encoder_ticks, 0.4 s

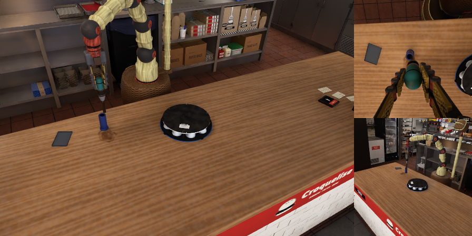R joints 44 11 16 74 1 78 -45, 464 -418 283, 1 1 -100, -1 100 1, 35. Torso joints 30. Base. Camera 1682 -622 988, -70 37 -61, 45 89 3
2553,2173,2227,2894,2056,2938,1534,35,30,0,0,2048

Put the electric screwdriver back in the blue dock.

2565,2183,2224,2883,2052,2935,1518,0,31,0,0,2048
